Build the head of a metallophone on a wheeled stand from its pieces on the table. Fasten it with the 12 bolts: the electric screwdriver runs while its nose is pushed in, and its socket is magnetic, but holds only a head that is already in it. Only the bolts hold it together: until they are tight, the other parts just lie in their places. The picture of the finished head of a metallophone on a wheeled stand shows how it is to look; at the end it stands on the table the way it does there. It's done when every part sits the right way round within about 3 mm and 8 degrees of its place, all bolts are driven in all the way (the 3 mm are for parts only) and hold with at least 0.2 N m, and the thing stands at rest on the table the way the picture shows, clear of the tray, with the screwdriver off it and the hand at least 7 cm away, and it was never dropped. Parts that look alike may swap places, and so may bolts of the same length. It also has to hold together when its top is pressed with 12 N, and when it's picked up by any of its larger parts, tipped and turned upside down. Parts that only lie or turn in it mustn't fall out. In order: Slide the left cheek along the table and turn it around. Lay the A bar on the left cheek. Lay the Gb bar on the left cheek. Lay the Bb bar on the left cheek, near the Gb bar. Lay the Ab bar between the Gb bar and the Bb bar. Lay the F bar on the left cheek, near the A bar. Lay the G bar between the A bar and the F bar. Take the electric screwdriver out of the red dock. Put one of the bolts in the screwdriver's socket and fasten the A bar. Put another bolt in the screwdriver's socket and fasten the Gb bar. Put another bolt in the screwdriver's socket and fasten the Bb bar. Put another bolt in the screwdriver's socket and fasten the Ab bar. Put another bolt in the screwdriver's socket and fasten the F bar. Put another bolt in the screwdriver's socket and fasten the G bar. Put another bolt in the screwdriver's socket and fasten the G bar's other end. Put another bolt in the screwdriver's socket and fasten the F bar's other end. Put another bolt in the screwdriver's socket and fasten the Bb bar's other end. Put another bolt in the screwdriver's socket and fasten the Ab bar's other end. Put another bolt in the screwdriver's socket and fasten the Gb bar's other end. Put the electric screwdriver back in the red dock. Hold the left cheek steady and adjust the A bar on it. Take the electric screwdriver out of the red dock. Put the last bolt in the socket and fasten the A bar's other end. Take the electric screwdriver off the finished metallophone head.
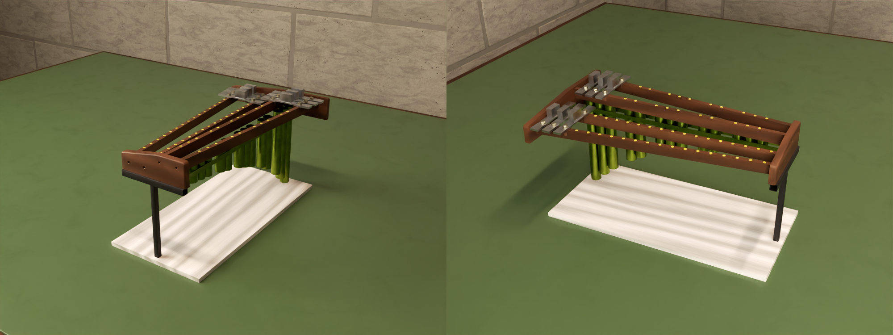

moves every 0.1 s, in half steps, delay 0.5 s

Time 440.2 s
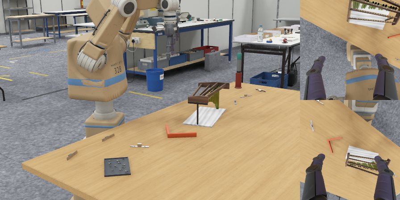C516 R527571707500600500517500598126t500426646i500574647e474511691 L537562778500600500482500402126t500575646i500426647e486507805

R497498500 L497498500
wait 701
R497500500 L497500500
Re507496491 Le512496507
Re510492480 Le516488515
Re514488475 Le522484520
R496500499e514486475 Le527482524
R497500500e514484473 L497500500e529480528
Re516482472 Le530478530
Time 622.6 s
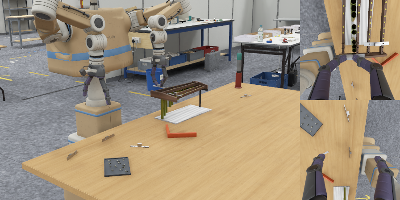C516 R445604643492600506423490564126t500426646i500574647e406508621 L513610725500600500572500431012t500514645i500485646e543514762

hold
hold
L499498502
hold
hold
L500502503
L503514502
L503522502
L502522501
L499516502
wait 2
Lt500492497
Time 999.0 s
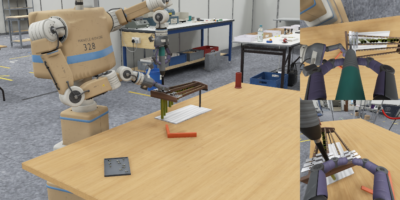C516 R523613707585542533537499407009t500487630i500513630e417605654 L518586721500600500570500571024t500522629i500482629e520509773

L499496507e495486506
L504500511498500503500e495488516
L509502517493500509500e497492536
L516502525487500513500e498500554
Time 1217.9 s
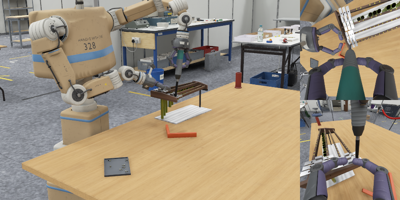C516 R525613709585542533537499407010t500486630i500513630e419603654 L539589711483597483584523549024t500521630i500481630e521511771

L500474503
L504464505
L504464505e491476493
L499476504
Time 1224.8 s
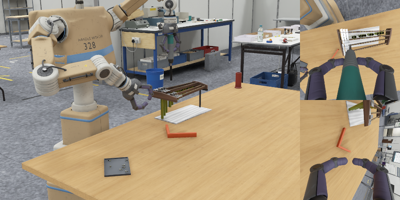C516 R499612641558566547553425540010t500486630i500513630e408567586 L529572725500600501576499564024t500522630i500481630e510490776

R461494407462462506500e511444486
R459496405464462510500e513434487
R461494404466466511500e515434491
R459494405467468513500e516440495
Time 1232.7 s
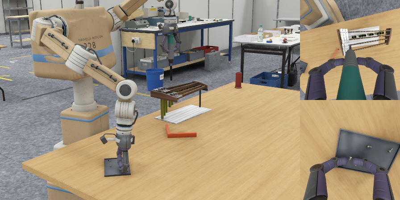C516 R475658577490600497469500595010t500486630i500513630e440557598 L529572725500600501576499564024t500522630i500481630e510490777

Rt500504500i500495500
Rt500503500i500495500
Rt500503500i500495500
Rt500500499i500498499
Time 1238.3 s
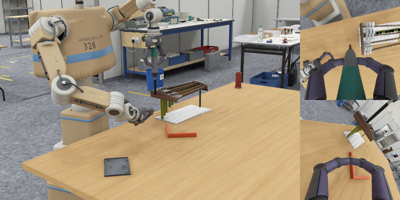C516 R500634668542533584576437487000t500493629i500506630e418589607 L508583701500600501576499564024t500522630i500481630e509496753

R513488561533524516500
R513488561533524516500
R513488558532522514500
R513490555532522514500
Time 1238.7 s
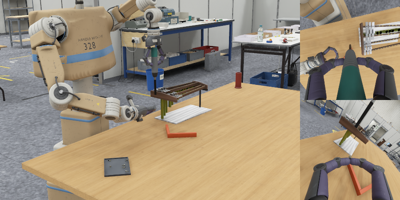C516 R503632680553520582579453461000t500493629i500506630e413597617 L508583701500600501576499564024t500522630i500481630e509496753

R511490554531522516500
R508490552529522515500
R505490536521514509500
hold
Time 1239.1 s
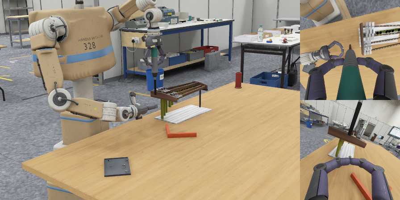C516 R506630692565508576575475439000t500493629i500506630e409604631 L508583701500600501576499564024t500522630i500481630e509496753

R499496502502502501500
hold
hold
hold
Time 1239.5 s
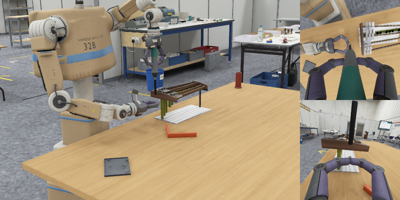C516 R509628703575500566566498425000t500493629i500506630e405606645 L508583701500600501576499564024t500522630i500481630e509496753

hold
hold
hold
hold
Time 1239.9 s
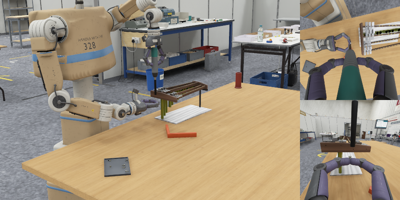C516 R509627703576499565565500424000t500493629i500506630e405607645 L508583701500600501576499564024t500522630i500481630e509496753

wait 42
Ri500491494
hold
hold
hold
hold
hold
hold
hold
hold
hold
hold
hold
L498506503
L498516509
L498522509
L496520505
L496514502
hold
hold
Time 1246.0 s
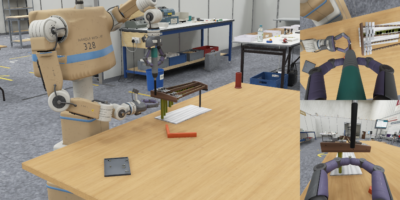C516 R509627703576499565565500424000t500493629i500506630e405607645 L508585702500600501576499565024t500522630i500481630e510497753

hold
hold
hold
hold
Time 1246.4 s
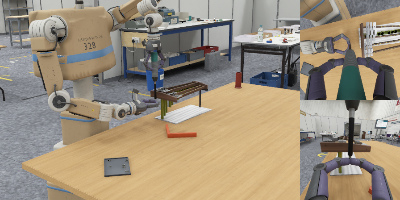C516 R509627703576500565565500424000t500493629i500506630e405607645 L508589702500600501576499564024t500522630i500481630e511499753

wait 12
L497498500
L499502502
L499502502
L496500502500502500500
L496498502500516500500
L496498502500532500500
L498498503500540500500
L498498503500540500500
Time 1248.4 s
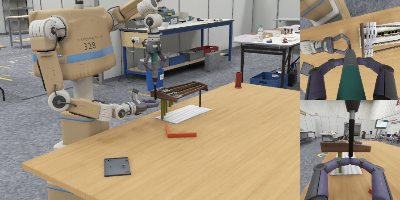C516 R509628703576500565565500424000t500493629i500506630e405607645 L508590702500600501576499564024t500522630i500481630e511499753

Rt500505497 L498498503500538500500
L499496502500540500500e492490497
L499496502500540500500
L499496502500540500500
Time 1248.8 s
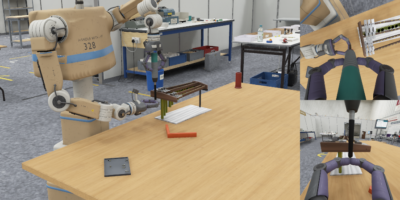C516 R509628703576500565565500424000t500493629i500506630e405607645 L508590702500600501587500549024t500522630i500481630e511499753

L499496502500540500500
L497496500500540500500
L497498500500540500500
L497498500498540499500
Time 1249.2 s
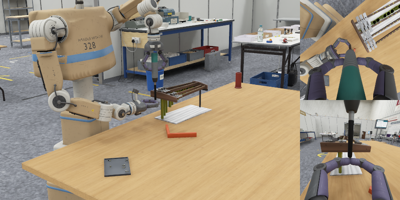C516 R509627703576499565565500424000t500493629i500506630e405607645 L508590703500600501598500518024t500522630i500481630e510497753

L496496502498538499500
L499496502500540500500
L499496502500540500500
L499496502500540500500e491490495
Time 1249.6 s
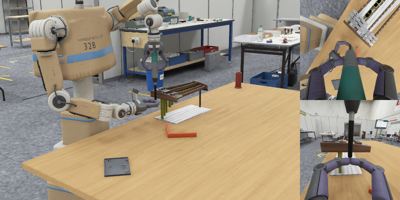C516 R509628703576499565565500424000t500493629i500506630e405607645 L508590702500600501600500492024t500522630i500481630e509496753

L499496502500540500500
L499496502500536500500
L499496502498522499500
L497496500498508499500
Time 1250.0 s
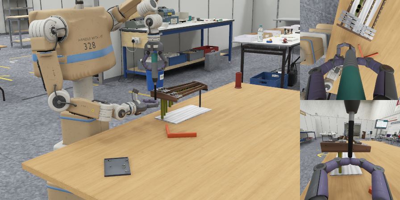C516 R509627703576499565565500424000t500493629i500506630e405607645 L508590702501600500592499460023t500522630i500481630e508495753

hold
hold
hold
hold
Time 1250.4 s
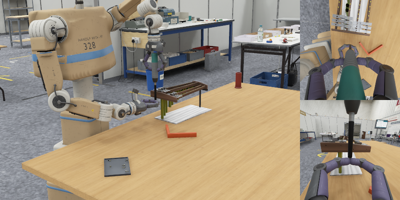C516 R509627703576499565565500424000t500493629i500506630e405607645 L508590703501600500581499442024t500521630i500481630e507494753

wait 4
L499496502500492500500
L499496502500476500500
L499496502500464500500
L497496500500460500500
L496498502500460500500
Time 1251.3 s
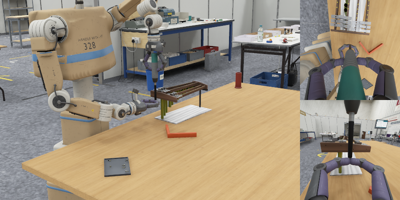C516 R509627703576499565565500424000t500493629i500506630e405607645 L508590702501600500581499442024t500521630i500481630e507493753

L497498500500460500500
L497496500501460498500
L497494500501460498500
L497494500500460500500
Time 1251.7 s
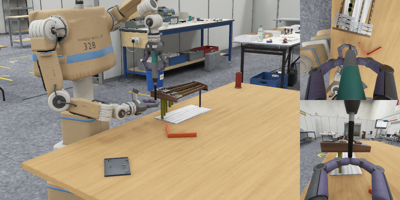C516 R509627703576500565565500424000t500493629i500506630e405607645 L508590703501600500591499458024t500521630i500481630e508495753

L497496500500460500500e502502501
L497496500500462500500
L497494500500460500500
L499494502500460500500
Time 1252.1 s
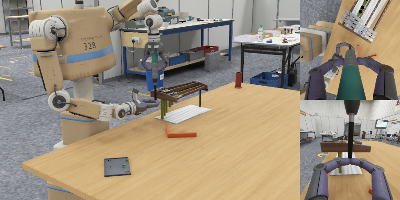C516 R509627703576499565565500424000t500493629i500506630e405607645 L508590703501600501599499486024t500522630i500481630e509496753

L499496502500460500500
L499496502500460500500
L497496500500460500500
L497496500501460498500
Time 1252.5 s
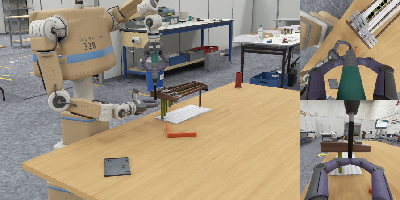C516 R509627703576499565565500424000t500493629i500506630e405607645 L508590702500600501598499519023t500522630i500481630e510497753

L497496500501462498500
L497496500500470500500
hold
hold
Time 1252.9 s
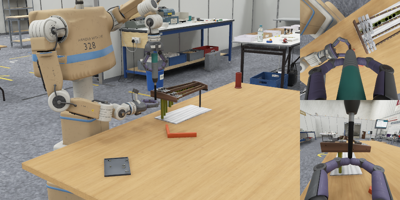C516 R509628703576500565565500424000t500493629i500506630e405607645 L508590703500600501588500547024t500522630i500481630e511499753

hold
hold
hold
hold
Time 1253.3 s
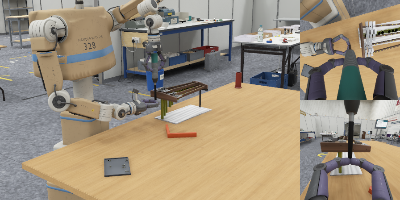C516 R509628703576500565565500424000t500493629i500506630e405607645 L508590703500600501577500564024t500522630i500481630e512500753

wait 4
Rt500503499i500495497
Rt500501500i500499500
Rt500498500i500502500
Rt500495500i500504500 L499496502500498500500
Rt500494500i500505500
Ri500505500
L497496500
hold
hold
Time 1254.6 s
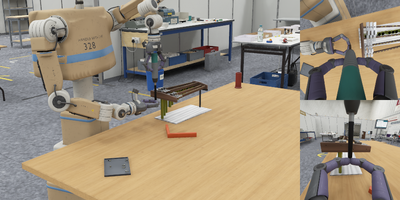C516 R509627703576499565565500424002t500490629i500508630e405607645 L508590703500600501576500565024t500522630i500481630e512500753

hold
Ri500501501 L497494500
L497490500
L497488500
L499484502
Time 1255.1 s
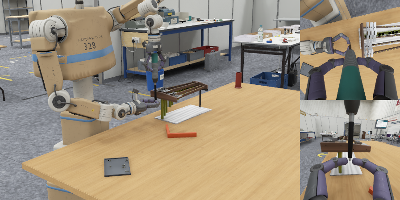C516 R509627703576499565565500424009t500487629i500512630e405607645 L508590703500600501576500565024t500522630i500481630e512500753

L499480502
L497474500e490482500
L497470500
L497468500
L499474502
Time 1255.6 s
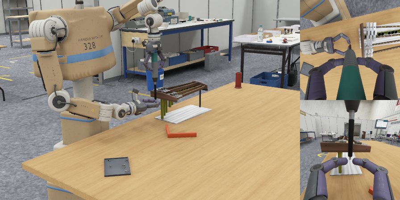C516 R509627703576499565565500424010t500487630i500513631e405607645 L508589703500600501576500565024t500522630i500481630e511499753

L498484503
hold
L497496500
hold
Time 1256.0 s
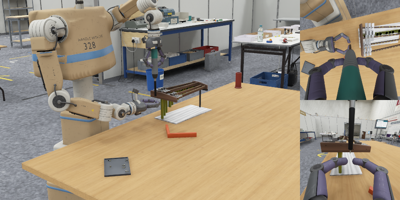C516 R509628703576499565565500424010t500487630i500513631e405606645 L508584702500600501576500565024t500522630i500481630e509496754

hold
hold
hold
hold
hold
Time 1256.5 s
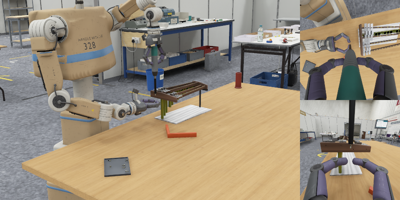C516 R509627703576499565565500424010t500487630i500513631e405606645 L508582702500600501576500565024t500522630i500481630e509495754

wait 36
L499494502
L500476503498504499500
L503454502498506499500
Re506498482 L503458502
Re510496470 L499480502500502500500
Re513494467
R499494502497500500500e512494469 L502496501
R499470502488504506500 L531490509501504498500
R499438504479510514500 L565482517501510498500
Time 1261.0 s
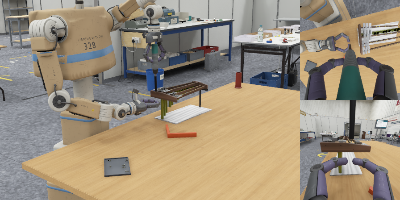C516 R509627703576500565565500424010t500487630i500513631e405606644 L509576703500600500578500563024t500522630i500481630e507492756

R511412509473520522500e491502505 L584482522500512500500
R527406511474528528500 L587492522500512500500
R552430518481534531500 L579506518500512500500
R570470524488536531500e575488586 L565520515500510497500
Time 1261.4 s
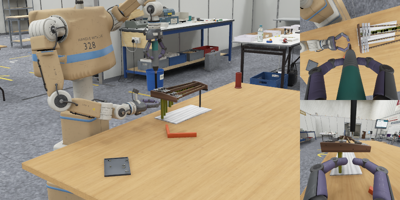C516 R509627703576501565565499424010t500487630i500513631e405605638 L510576703500600500579500562024t500521630i500481630e507491757

R554506524494528528500 L537532508500508497500
R531528516497520520500e543486536 L512538504
R511524506500512510500 L497532500
R500508500 L493520499
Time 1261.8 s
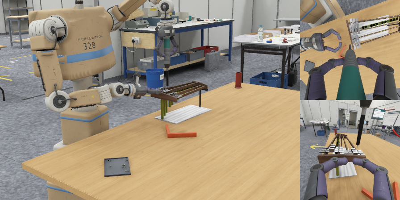C516 R516609705584528547550495414010t500487630i500513631e408606645 L530575707499600501584500554023t500522630i500481630e508493757

L493510499
hold
L497496500500502500500
hold
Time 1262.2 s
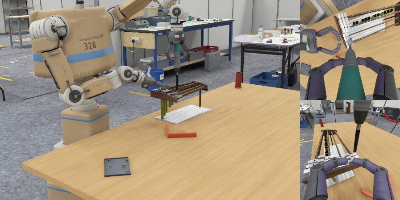C516 R524613708585541534537499407010t500487630i500513631e418603654 L535582709500600501586499551023t500522630i500481630e511497757

hold
hold
hold
hold
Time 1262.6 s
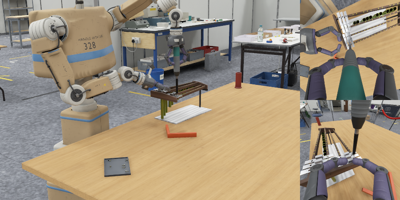C516 R524613708585541533537500407010t500487630i500513631e418603654 L535584709500600501586499551023t500522630i500481630e512498757

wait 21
L497498498
L498500496
L498500499
hold
L497500500
L496502499
hold
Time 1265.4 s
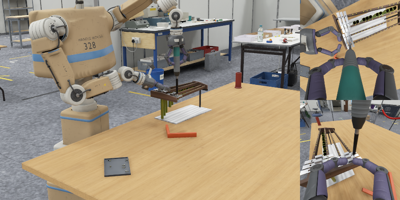C516 R524613708585541533537499407010t500487630i500513631e418603654 L535585708500600501586499550023t500522630i500481630e512498757

hold
hold
hold
hold
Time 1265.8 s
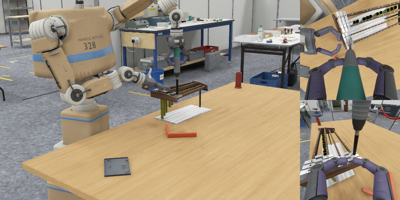C516 R524613708585541533537499407010t500487630i500513631e418603654 L535586708500600501586499550023t500522630i500481630e512499757

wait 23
L498498499
L498500499
L498500499
L497500500
hold
hold
hold
hold
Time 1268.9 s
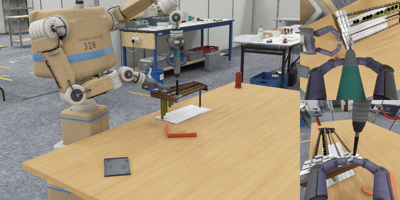C516 R524613708585541533537499407010t500487630i500513631e418603654 L535586708500600501586499550023t500522630i500481630e512499756

hold
hold
hold
hold
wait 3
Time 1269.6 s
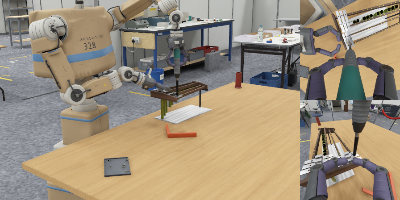C516 R524613708585541533537499407010t500487630i500513631e418603654 L535586708500600501586499550023t500522630i500481630e513499757

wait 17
L496496499
L496492499
hold
L497496500
hold
L497500500e496498495
hold
hold
hold
hold
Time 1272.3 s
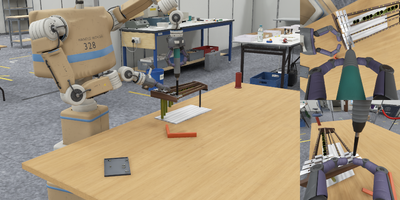C516 R524613708585541533537499407010t500487630i500513631e418603654 L535586708500600501586499550023t500522630i500481630e513499757

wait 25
L496494499
L496492499
hold
L497496500
L497500500
hold
